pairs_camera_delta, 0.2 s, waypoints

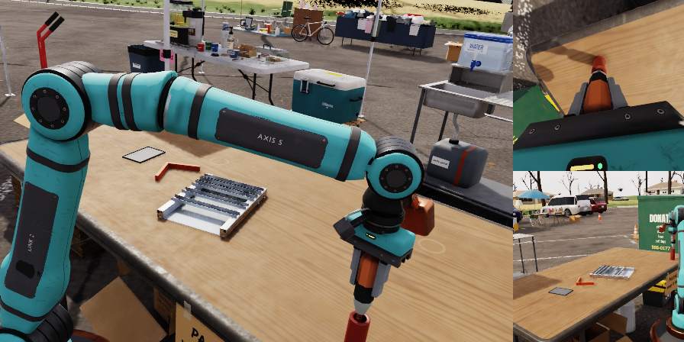R 195 199 756, -8 92 39, -71 -33 62, 34. Base. Camera 659, 8 -91 -40

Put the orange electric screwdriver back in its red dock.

position x=+0 y=+1 z=+0 rotation rx=+0.0 ry=+0.3 rz=-0.5 grip=-10 | base forward=+0 left=+0 turn_left=+0.0
